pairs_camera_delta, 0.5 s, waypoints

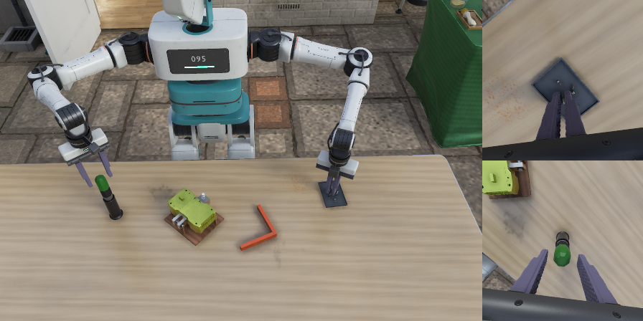R -451 53 1257, 3 66 75, -80 46 -38, 56. L 326 107 1432, 3 66 75, 90 31 -31, 8. Base. Camera 1173, -3 -67 -75

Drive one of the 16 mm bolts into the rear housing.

R: position x=+1 y=+52 z=+61 rotation rx=+0.1 ry=-0.4 rz=-0.4 | L: position x=+0 y=+0 z=+0 grip=+1 | base forward=+0 left=+0 turn_left=+0.0
